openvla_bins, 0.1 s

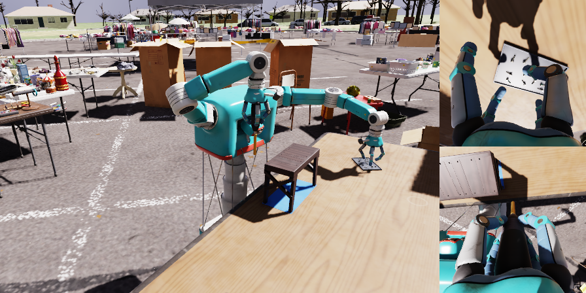R 132 -93 1128, 2 92 38, -100 4 -4, 28, tips 0 -21 122, 20 0 123, 0 20 123, -20 0 122. L 777 61 1568, 2 93 38, -91 -15 40, 43, tips 0 30 120, 75 0 122, 0 -26 120, -76 0 122. Base. Camera 722, -2 -93 -38

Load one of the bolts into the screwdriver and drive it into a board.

128 128 128 128 128 128 27 128 128 128 128 128 128 128 128 128 128 128 128 131 131 128 127 131 130 84 128 128 128 128 128 128 128 128 128 128 128 128 128 128 128
